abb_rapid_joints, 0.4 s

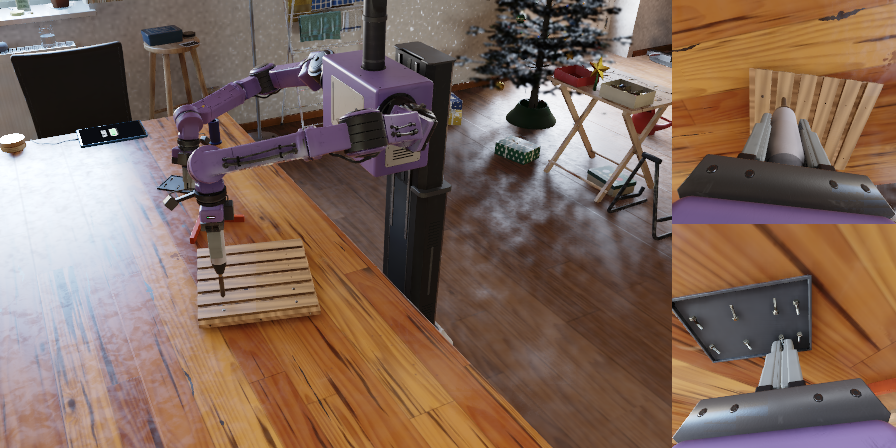R joints 47 65 121 98 52 86 133, 517 -329 21, 14 16 -98, -77 64 -1, 3. L joints 116 39 53 78 88 90 -16, 594 272 167, 1 0 -100, -32 -95 0, 37. Torso joints 700. Base. Camera 883 1519 987, -37 -77 -52, -90 43 0
T_ROB_R: MoveAbsJ [46.9,65.4,121.5,98.4,51.6,86.2,132.6], vmax, fine, tool0;
T_ROB_R: g_MoveTo 3.4;
T_ROB_L: MoveAbsJ [116.1,38.6,52.6,77.8,87.6,90.0,-15.9], vmax, fine, tool0;
T_ROB_L: g_MoveTo 36.6;
Set_torso [700.1];
Set_base [0.0,0.0,0.0];

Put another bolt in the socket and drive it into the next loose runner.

T_ROB_R: MoveAbsJ [46.5,66.0,121.6,98.7,52.0,85.8,132.6], vmax, fine, tool0;
T_ROB_R: g_MoveTo 6.7;
T_ROB_L: MoveAbsJ [115.7,38.9,52.7,78.0,87.8,89.5,-15.8], vmax, fine, tool0;
T_ROB_L: g_MoveTo 27.2;
Set_base [0.1,0.0,0.0];
